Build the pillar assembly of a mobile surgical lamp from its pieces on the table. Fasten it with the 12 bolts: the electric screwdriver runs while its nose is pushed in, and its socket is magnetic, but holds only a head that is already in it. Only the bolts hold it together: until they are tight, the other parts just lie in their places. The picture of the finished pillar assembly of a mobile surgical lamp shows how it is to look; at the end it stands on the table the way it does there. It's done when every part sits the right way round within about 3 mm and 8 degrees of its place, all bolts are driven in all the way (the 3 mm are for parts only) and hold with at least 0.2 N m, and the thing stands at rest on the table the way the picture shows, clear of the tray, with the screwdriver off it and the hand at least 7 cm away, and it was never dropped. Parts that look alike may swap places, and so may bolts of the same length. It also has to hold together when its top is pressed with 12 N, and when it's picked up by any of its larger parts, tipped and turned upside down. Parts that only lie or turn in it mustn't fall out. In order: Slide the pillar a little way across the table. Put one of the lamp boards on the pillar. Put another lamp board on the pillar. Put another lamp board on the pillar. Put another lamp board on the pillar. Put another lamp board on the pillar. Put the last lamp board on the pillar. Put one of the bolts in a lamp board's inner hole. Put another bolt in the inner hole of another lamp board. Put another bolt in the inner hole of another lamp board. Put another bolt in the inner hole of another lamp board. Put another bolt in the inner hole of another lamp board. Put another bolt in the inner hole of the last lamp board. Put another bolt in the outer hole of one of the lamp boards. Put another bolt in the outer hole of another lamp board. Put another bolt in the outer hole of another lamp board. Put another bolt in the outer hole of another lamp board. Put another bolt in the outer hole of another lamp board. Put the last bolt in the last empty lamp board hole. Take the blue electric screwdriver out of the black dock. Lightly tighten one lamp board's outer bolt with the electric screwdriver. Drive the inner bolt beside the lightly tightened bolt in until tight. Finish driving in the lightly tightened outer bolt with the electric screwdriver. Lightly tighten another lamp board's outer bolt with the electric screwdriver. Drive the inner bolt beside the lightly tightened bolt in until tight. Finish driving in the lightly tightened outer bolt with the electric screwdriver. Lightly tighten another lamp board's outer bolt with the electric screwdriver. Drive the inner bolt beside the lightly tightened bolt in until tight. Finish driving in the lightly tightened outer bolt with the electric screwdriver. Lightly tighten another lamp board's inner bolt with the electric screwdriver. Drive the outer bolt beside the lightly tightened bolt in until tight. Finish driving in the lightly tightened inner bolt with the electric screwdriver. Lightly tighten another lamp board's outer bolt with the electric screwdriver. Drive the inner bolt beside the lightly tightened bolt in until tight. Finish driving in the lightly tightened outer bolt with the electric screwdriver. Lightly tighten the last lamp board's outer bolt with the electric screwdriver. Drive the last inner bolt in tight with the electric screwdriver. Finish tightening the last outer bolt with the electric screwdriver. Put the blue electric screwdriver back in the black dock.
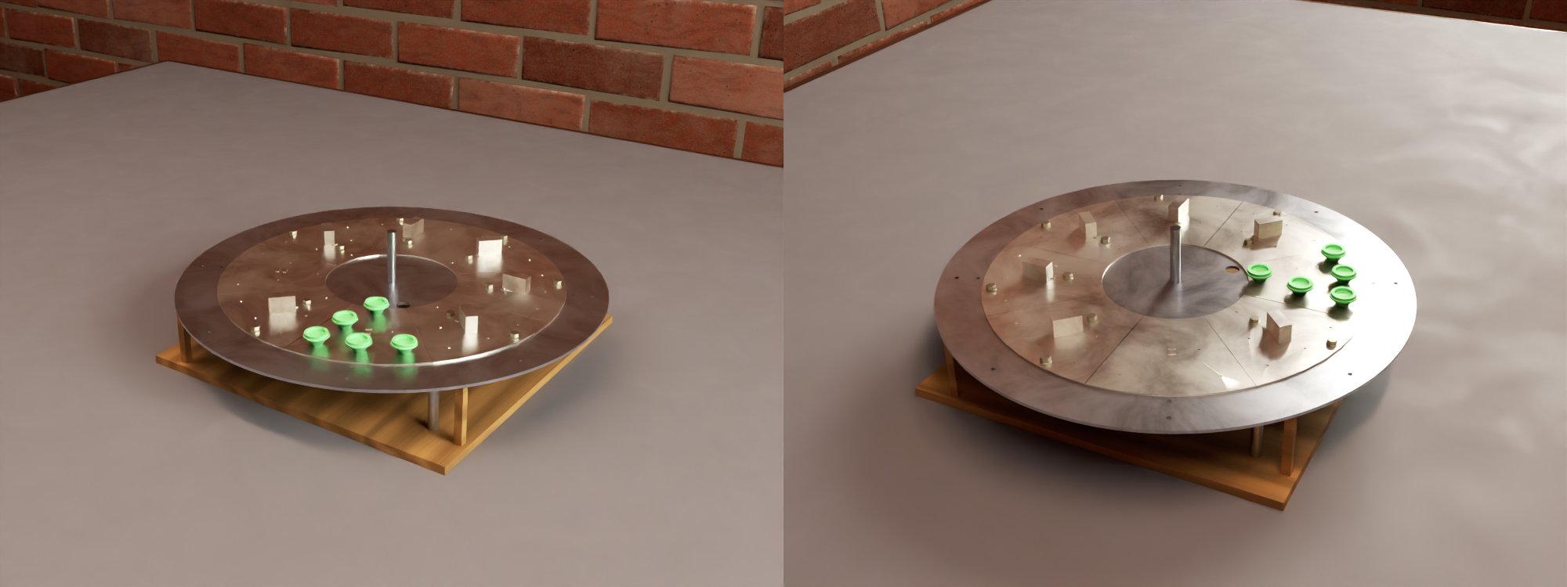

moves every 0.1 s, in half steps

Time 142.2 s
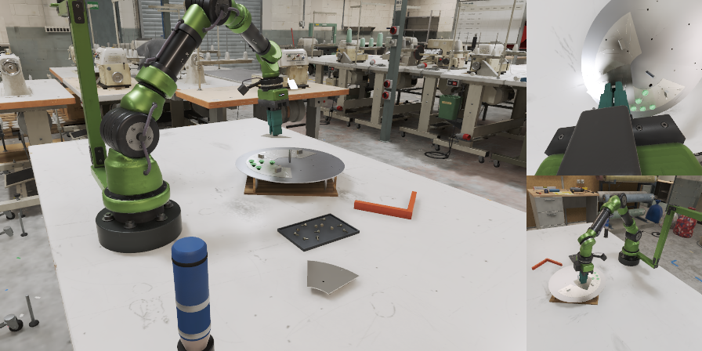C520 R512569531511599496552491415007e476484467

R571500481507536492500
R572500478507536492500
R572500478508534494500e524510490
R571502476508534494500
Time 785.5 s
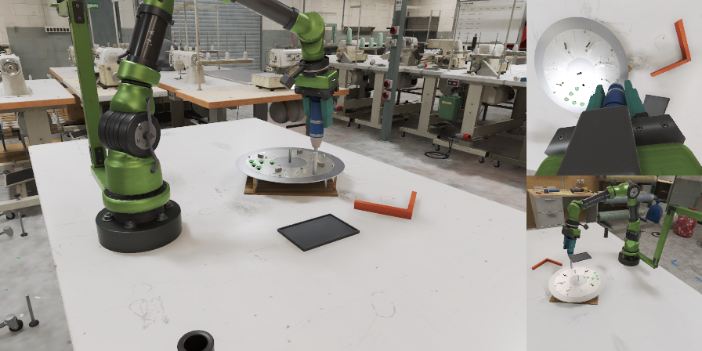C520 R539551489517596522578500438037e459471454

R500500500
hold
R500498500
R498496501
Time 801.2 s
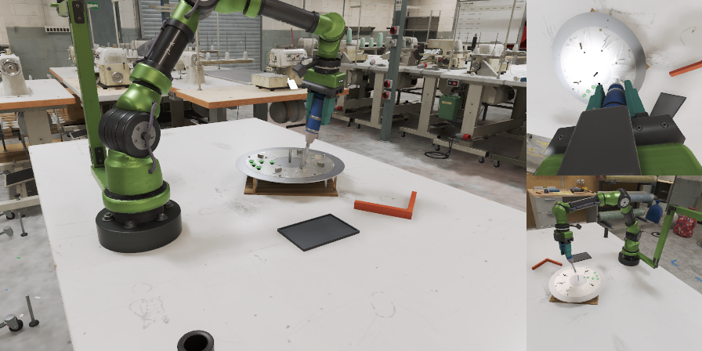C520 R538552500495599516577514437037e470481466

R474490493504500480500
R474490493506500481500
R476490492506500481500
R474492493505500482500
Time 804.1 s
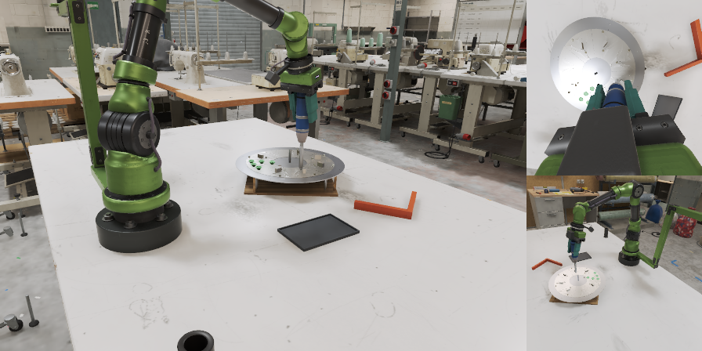C520 R531550498517596521578500438037e454470454

hold
R499500498
R499502498
R500506500
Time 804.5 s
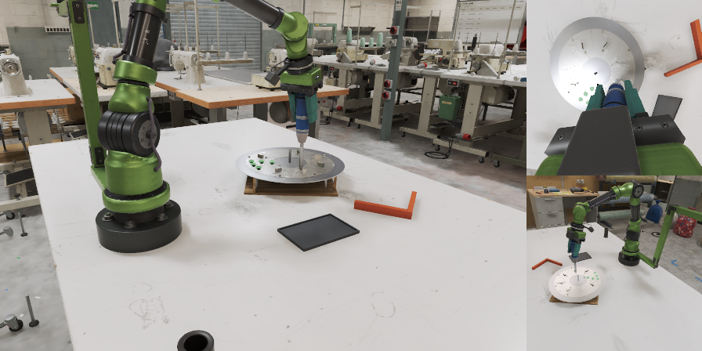C520 R531550498517596522578500438037e454470454

R500508500
R500510500
R500510500
hold
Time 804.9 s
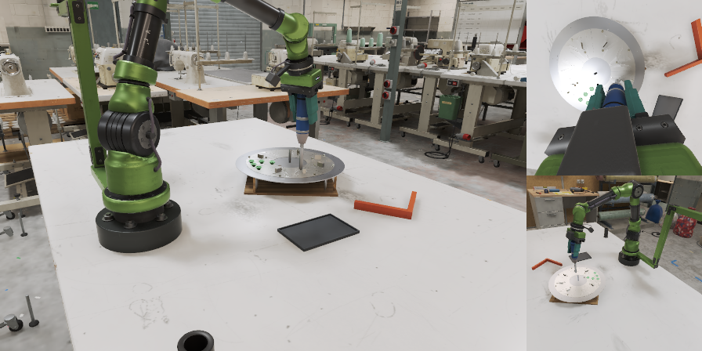C520 R531551498517596522578500438037e454470454

hold
hold
hold
hold
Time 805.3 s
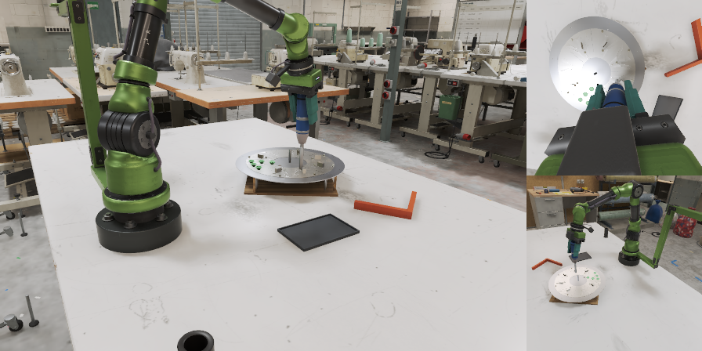C520 R531551498517596522578500438037e454470455

hold
R497508499
hold
hold
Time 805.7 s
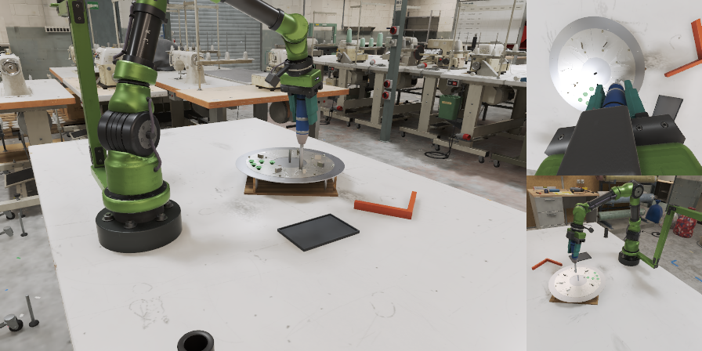C520 R531551498517596522578500438037e454470454

hold
R500508500
hold
hold
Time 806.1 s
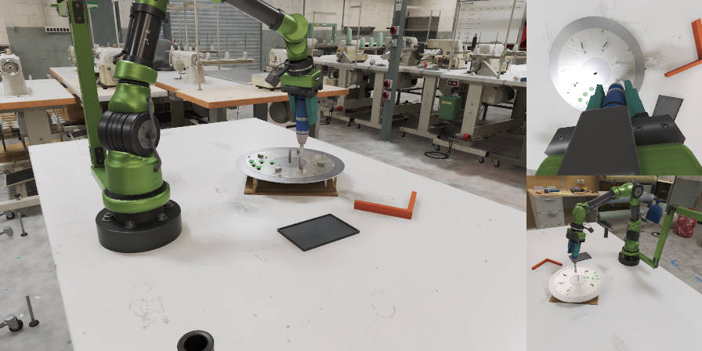C520 R531551498517596522578500438037e454470454

hold
hold
hold
hold
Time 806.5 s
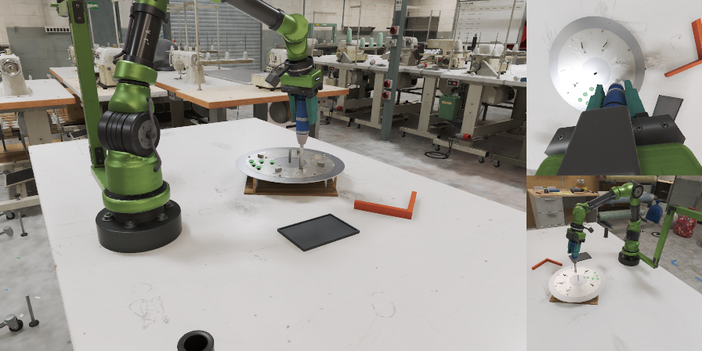C520 R531551498517596522578500438037e454470454

hold
hold
hold
hold
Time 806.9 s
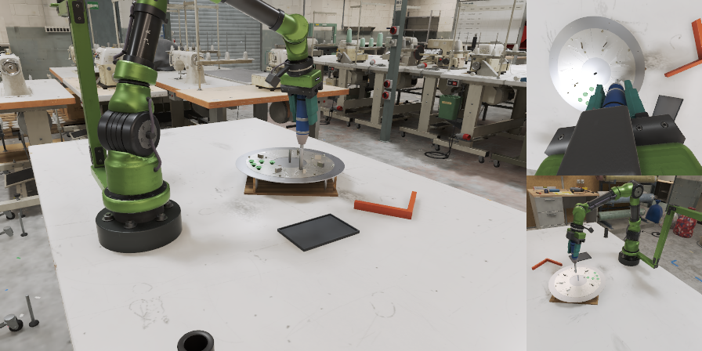C520 R531551498517596522578500438037e454470454

hold
hold
hold
hold
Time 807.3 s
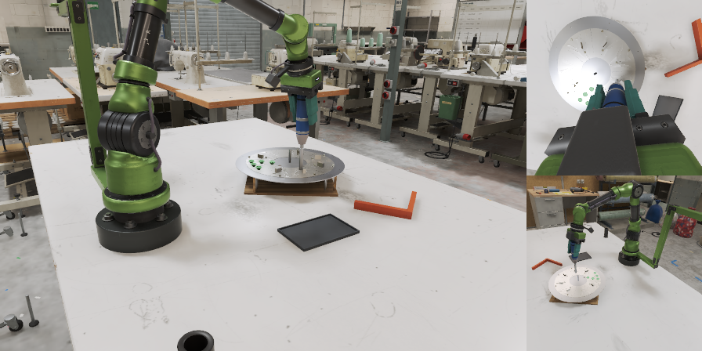C520 R531551498517596522578500438037e454470454

R500508500
hold
R500508500
hold
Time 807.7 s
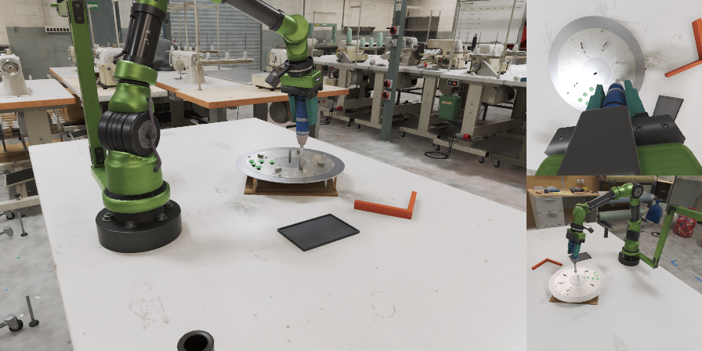C520 R531552498517596522578500438036e455470455

R499508498
R499508498
hold
hold
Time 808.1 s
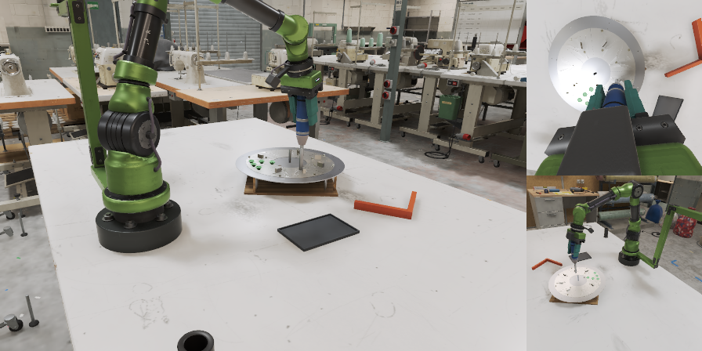C520 R531552498517596522578500438037e454470455

hold
hold
hold
hold
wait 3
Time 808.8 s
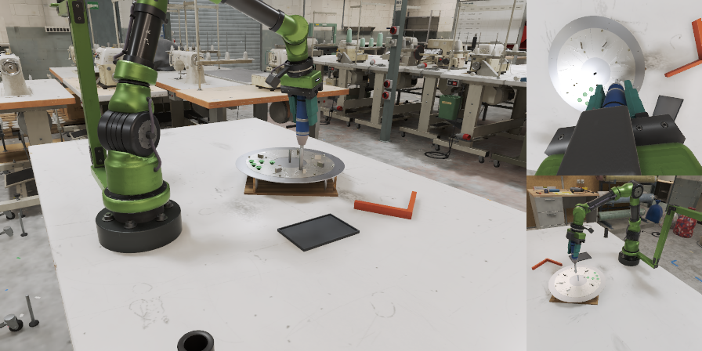C520 R531552498517596522578500438037e454470455

hold
hold
hold
hold
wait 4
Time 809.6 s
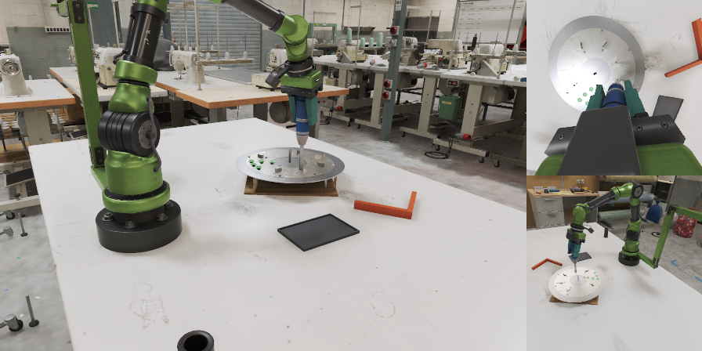C520 R531552498517596522578500438037e454470455

hold
hold
R497504499
R497496499
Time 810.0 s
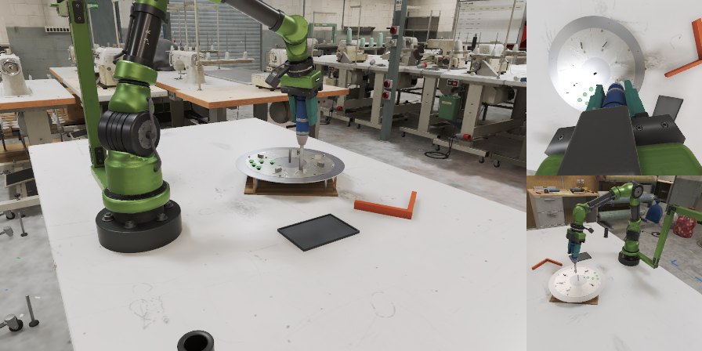C520 R531552498517596522578500438037e454470454

R497496499
R497496499
hold
R498494501
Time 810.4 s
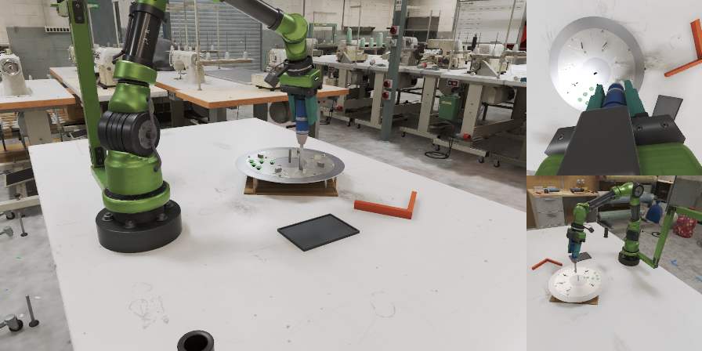C520 R530551498518596522578500438037e454470454

R498492501
R499490498
R500494500
R502496504
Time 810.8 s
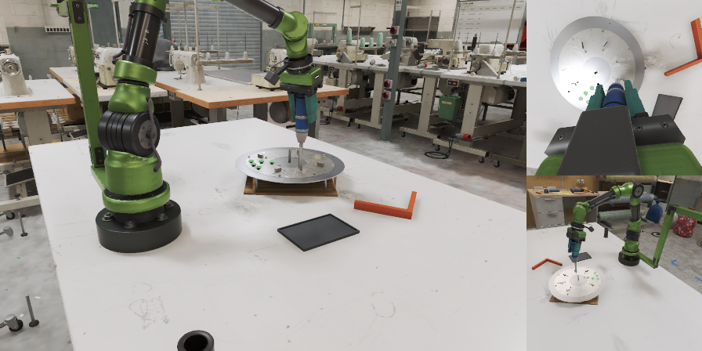C520 R530550498517596522578501438037e454470454

R501498502
R502498499
hold
R498498501
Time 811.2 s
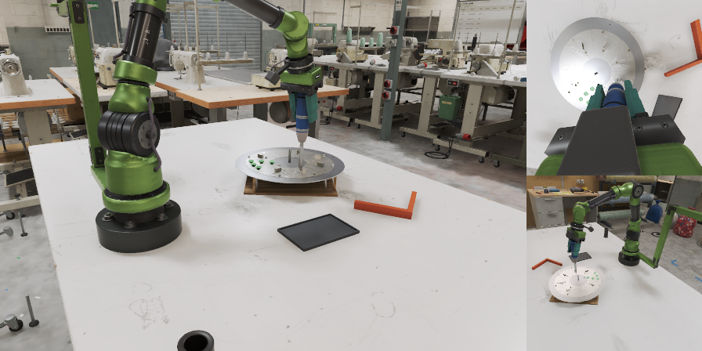C520 R531550498517596522578501438037e454470454

hold
R499498498
R501496497
R502494499
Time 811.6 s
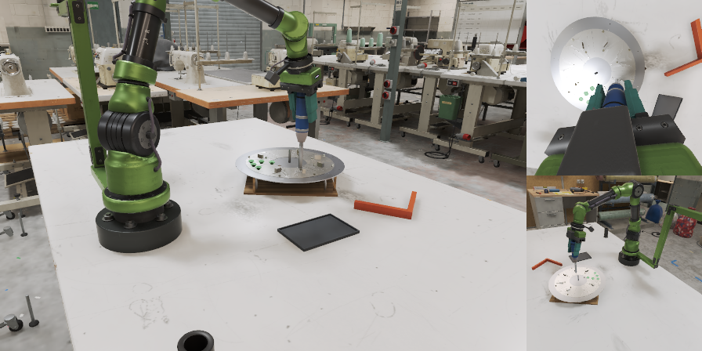C520 R530550498517596522578500438037e454470454

hold
hold
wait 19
R499492498
R499486498
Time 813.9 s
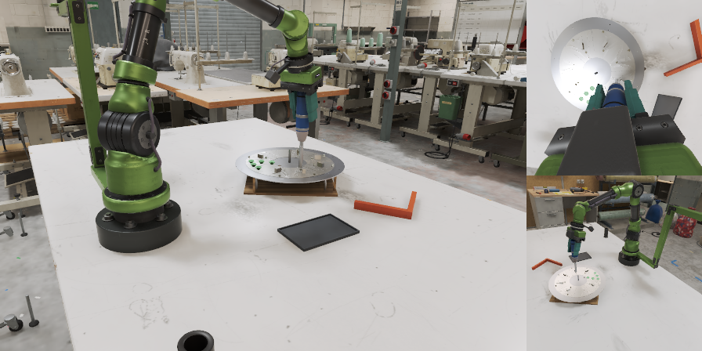C520 R530549498517596522578500438037e454470454

R506484490
R517484480
R528488466
R533494459
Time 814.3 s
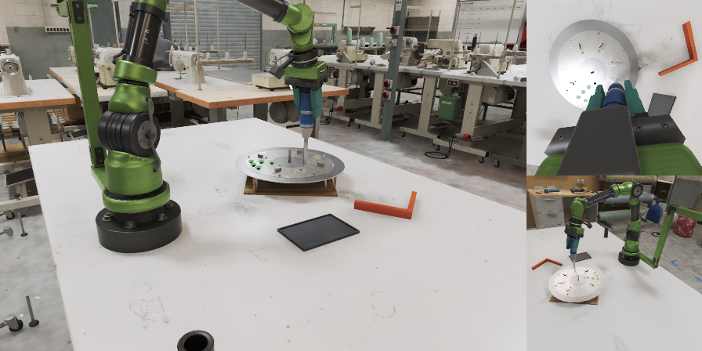C520 R534546494517596522578501438037e455470452

R530504465e511504508
R518510478499500498500
R508512489
R503508496
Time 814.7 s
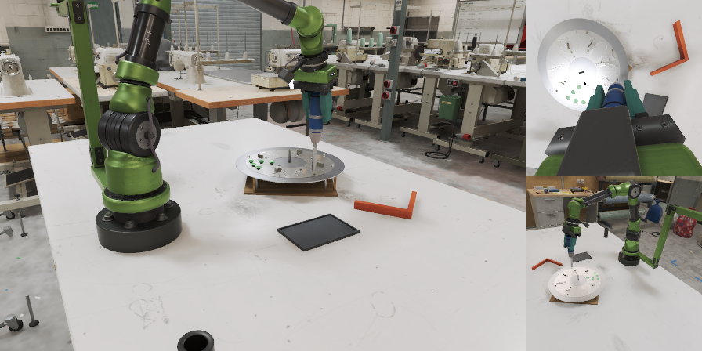C520 R538548488517596521578500438037e457471454

R500504500
R500502500
hold
hold
